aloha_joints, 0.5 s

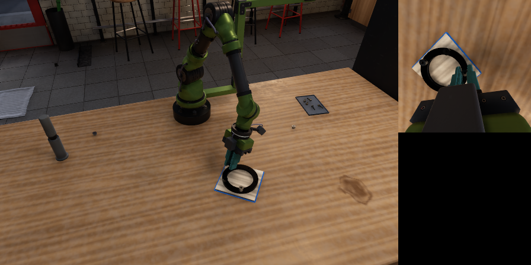R joints -26 27 -11 117 -28 43 86, 377 48 40, 10 -25 -96, -93 -38 0, 15. Camera 1023 -227 782, -74 19 -65, 26 96 -2
[-0.446, 0.466, -0.199, 2.040, -0.491, 0.744, 1.507, 0.16]

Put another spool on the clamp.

[-0.450, 0.471, -0.200, 2.043, -0.491, 0.736, 1.516, 0.10]
